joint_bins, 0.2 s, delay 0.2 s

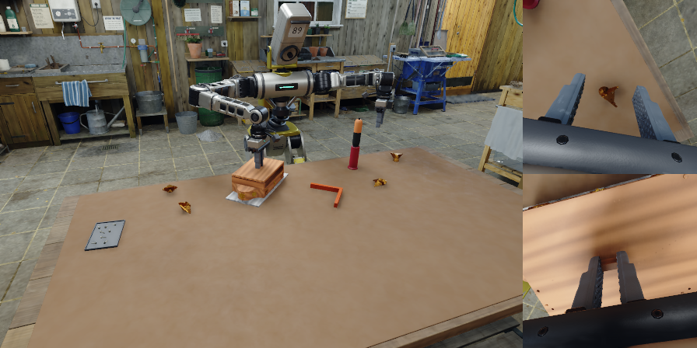R joints 95 51 -102 100 -88 81 0, 458 -241 861, 0 0 -100, 75 -66 0, 17. L joints 112 90 -102 118 -85 99 -106, 330 401 942, 0 0 -100, -71 70 0, 55. Torso joints 345. Base. Camera 1628 -569 1407, -86 25 -44, 28 96 0

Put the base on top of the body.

128 128 128 128 128 128 126 0 128 128 128 128 128 128 128 128 128 128 128 128
